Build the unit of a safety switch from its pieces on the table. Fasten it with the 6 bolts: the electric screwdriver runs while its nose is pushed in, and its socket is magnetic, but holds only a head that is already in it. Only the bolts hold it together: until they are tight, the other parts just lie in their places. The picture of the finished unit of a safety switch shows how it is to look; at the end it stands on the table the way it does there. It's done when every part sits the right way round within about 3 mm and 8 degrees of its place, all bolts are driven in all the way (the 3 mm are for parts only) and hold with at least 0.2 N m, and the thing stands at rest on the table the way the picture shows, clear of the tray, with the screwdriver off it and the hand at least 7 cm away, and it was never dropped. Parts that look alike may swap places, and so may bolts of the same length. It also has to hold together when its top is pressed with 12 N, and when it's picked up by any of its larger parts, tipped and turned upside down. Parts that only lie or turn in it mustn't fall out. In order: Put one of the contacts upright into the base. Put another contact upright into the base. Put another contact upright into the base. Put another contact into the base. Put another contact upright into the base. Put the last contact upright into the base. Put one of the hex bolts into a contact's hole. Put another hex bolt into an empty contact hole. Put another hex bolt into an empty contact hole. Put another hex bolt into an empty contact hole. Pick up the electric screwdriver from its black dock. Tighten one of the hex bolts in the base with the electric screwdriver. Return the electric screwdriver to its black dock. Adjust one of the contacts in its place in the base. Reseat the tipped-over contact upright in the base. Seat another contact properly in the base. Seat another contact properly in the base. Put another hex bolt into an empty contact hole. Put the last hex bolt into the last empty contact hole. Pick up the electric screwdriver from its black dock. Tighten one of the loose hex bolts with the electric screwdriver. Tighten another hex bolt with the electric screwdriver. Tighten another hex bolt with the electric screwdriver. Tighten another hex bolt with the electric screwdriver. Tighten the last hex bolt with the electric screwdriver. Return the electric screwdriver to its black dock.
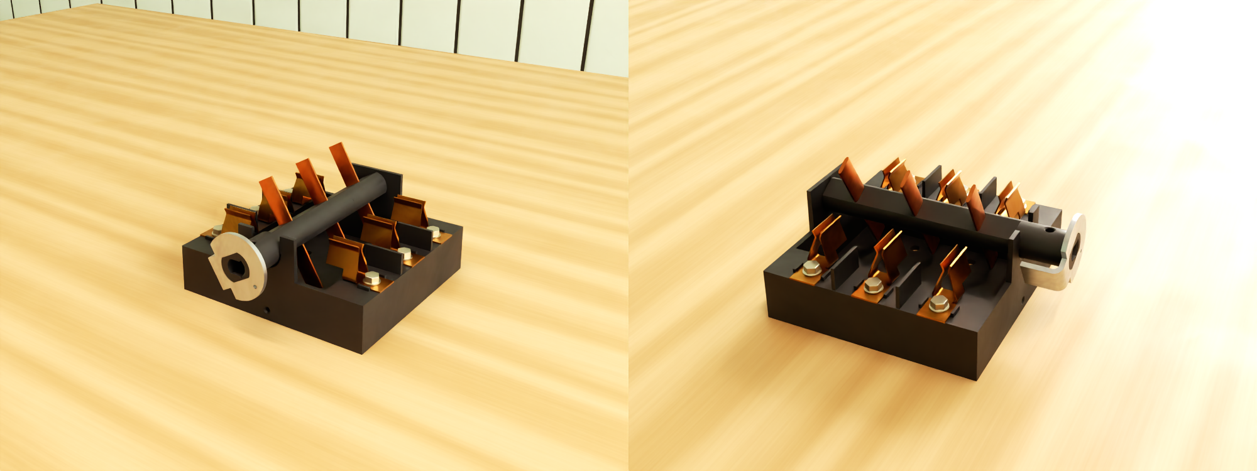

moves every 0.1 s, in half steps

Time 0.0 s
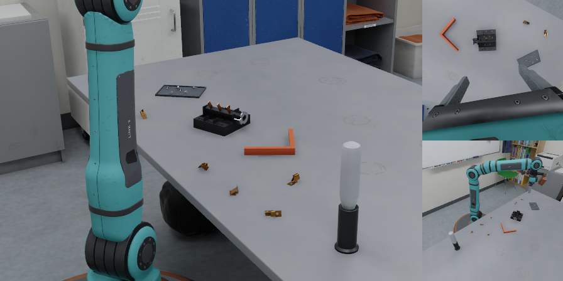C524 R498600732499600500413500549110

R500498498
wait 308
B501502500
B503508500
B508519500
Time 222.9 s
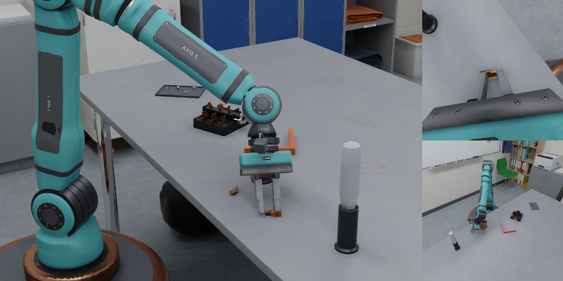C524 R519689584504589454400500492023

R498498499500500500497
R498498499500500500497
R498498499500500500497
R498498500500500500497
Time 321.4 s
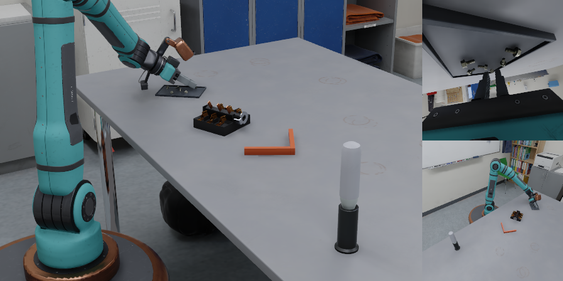C524 R474687797578558524471501596013

hold
hold
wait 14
R500498498500500500496
hold
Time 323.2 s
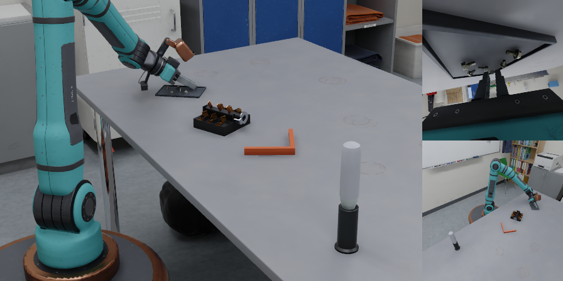C524 R474687797578558524471501596009

R500498498500500500497
hold
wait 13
R500494498
R499488496
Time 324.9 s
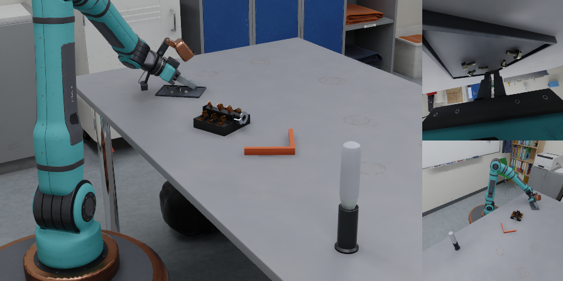C524 R474687797578558524471501596007

R501476487499498506500
R506464474497494513500
R513456454491490523500
R521452435487484532500
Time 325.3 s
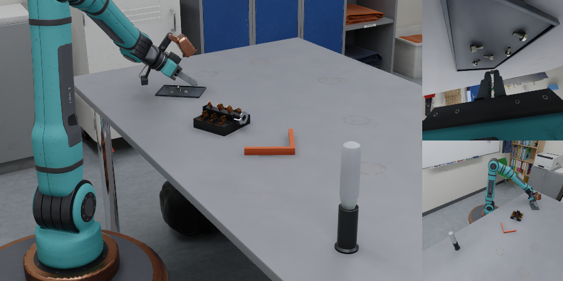C524 R474683795575562524469501595007

R525456426485482539500
R529462423484480543500
R530470423484480543500
R531474418480480544500
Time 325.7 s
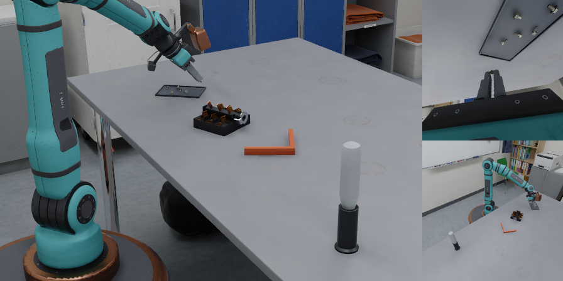C524 R480676781554581525458501591007

R534478411476478545500
R535478409473476548500
R536480405469472551500
R538482402466472554500
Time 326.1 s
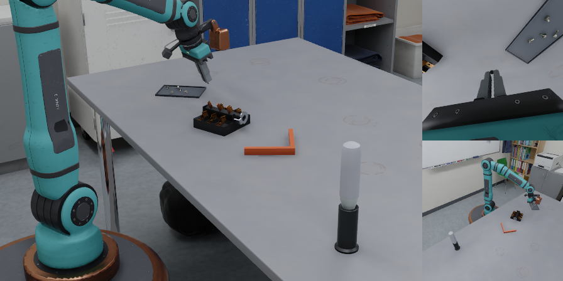C524 R485673768531593518447500585007

R537484398461472553500
R538488396459472551500
R540494395457472550500
R539502400458474545500
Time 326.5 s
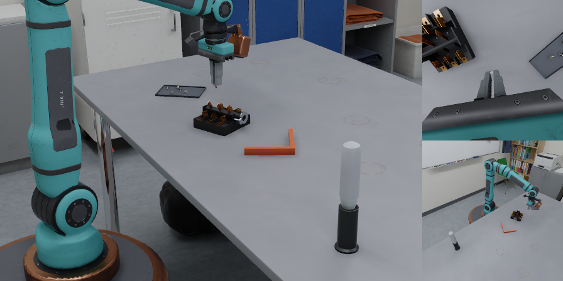C524 R492670751499600500434499575007

R535512409460478537500
R525522426468484528500
R514532447476488518500
R506532468
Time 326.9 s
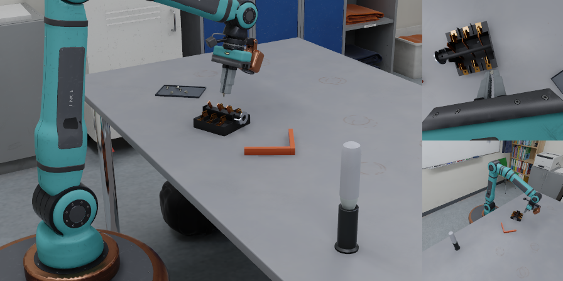C524 R498673736479596479425498566007

R500526484491496504500
R498516490
hold
hold
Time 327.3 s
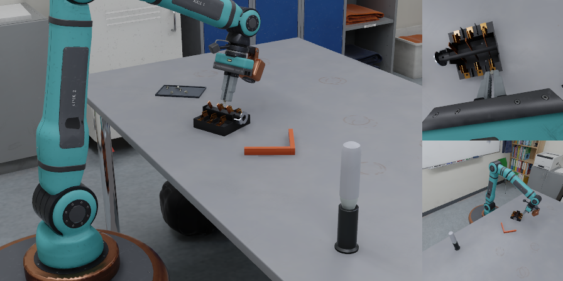C524 R499677733477594473423499564007

hold
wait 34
R498502499
R495504497
R495506497
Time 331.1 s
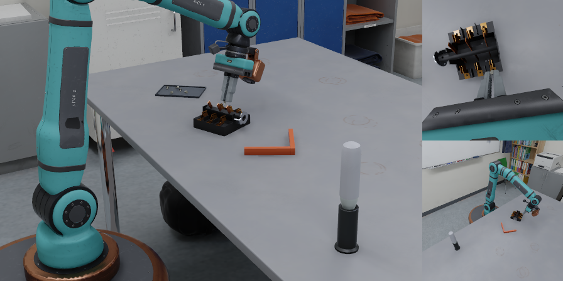C524 R499678733477594473423499564007

R495506497
R496508499
R496508499
R496506499
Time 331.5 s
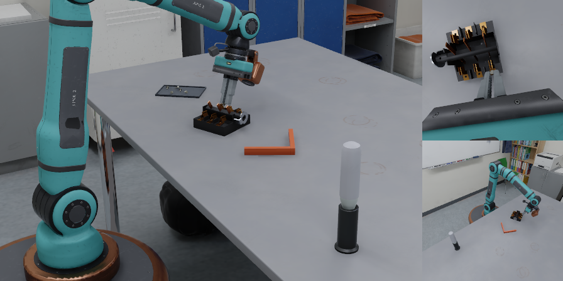C524 R498679733477594473423499564007

hold
R498502499
R498502499
R498502499
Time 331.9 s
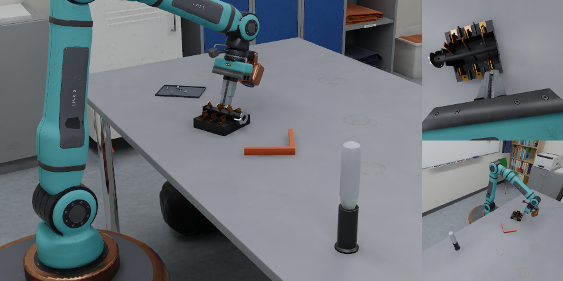C524 R498681732477594473423499564007

R498502500
R498502500
R498502500
R498502499
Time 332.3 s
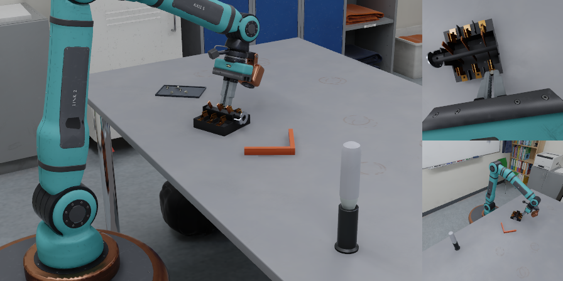C524 R498681733477594473423499564007

R498502499
R498502499
R498498499
hold
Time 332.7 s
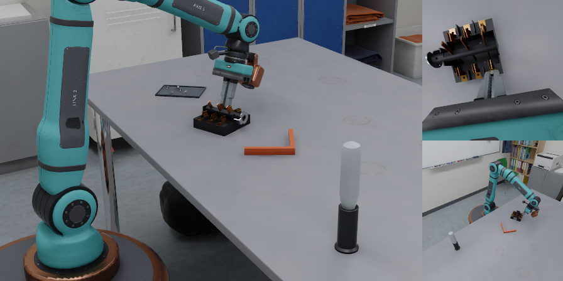C524 R498682732477594473423499564007

hold
hold
hold
R498498500
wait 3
R500500498
hold
R498500500
hold
R496502501501500498500
hold
R496500499
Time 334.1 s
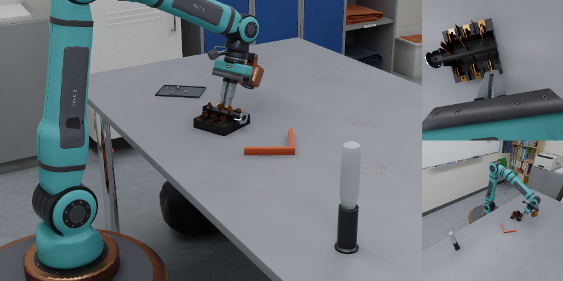C524 R498682733477594473423500564007

R497500497
hold
R499500496
hold
R500500498
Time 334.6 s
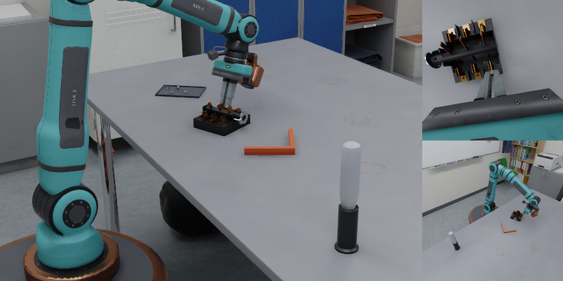C524 R498682732477594474423499564007

hold
hold
R498500499
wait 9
R500500500
hold
hold
hold
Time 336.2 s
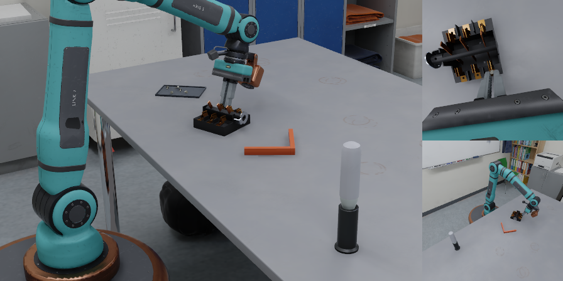C524 R498682733477594474423499564007

hold
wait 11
R498500500
hold
hold
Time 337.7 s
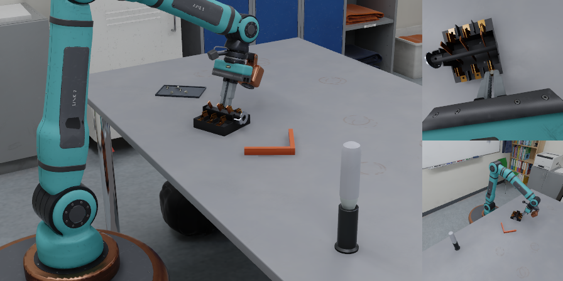C524 R498682733477594473423500564007

hold
R498500499
hold
hold
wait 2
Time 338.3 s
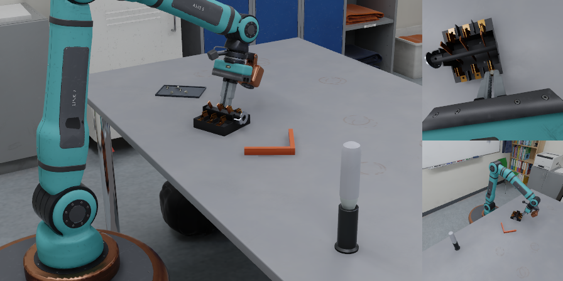C524 R498682733477594474423500564007

hold
R498500499500500500503
hold
hold
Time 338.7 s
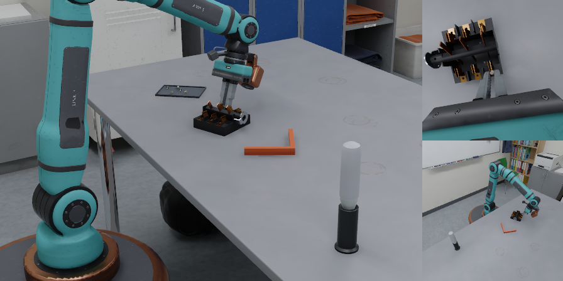C524 R498682732477594474423499564010

R498494500
R498492500
R500488502
R501488504
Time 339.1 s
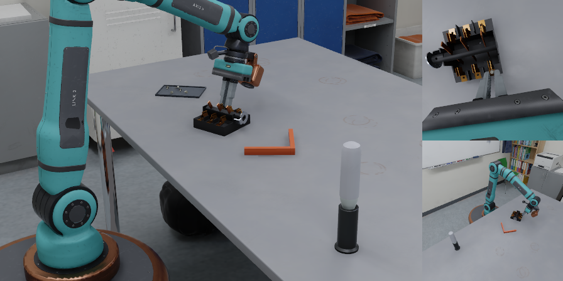C524 R498681733477594474423500564010

R504486507
R506486509
R506488509
R506492507
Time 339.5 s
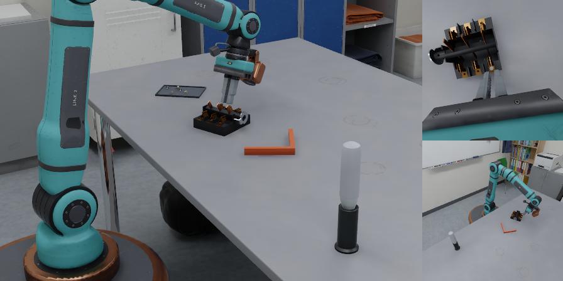C524 R499680734477594474423499564010

R503494505
hold
hold
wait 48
R498494499
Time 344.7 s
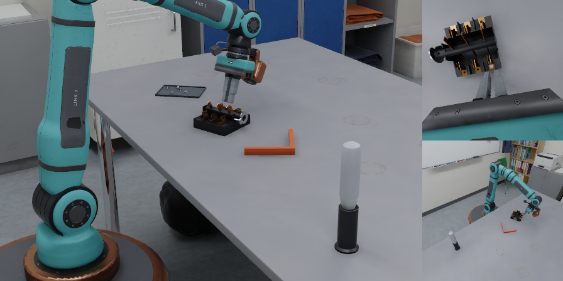C524 R500679735477594474423499564010

R496488501502498500500
R493478506503494497500
R486468518510486491500
R475464533519476485504
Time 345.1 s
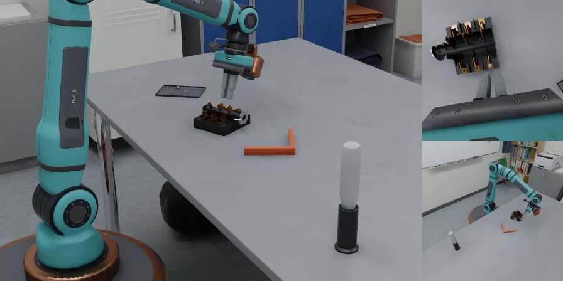C524 R499676737481595476420499560010

R463466550532464480500
R456472564541454475500
R452482573550448476500
R449492578554444478500
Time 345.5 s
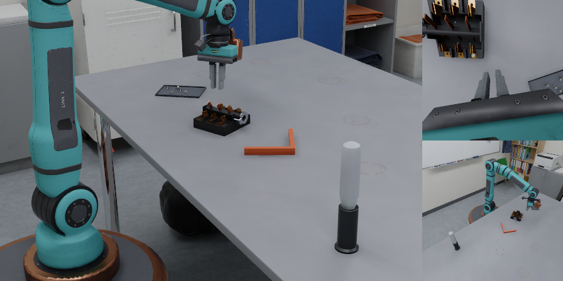C524 R492672747498600497407499537014

R448500581557444482500
R446504581561444487500
R447504579562444491500
R447504579561442497500
